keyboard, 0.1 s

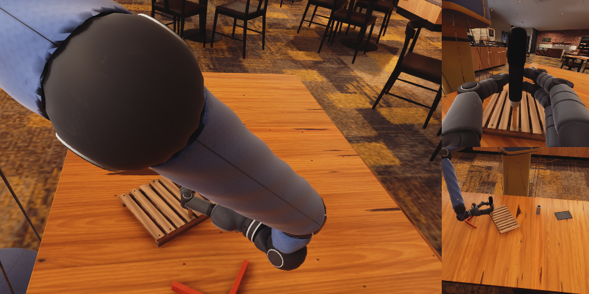R -12 531 610, -71 0 70, 70 -1 71, 23, tips 0 -22 177, 15 23 178, -15 24 178. Base. Camera 708, 6 58 81, 100 -10 0

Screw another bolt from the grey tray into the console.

> d3 w3 x15
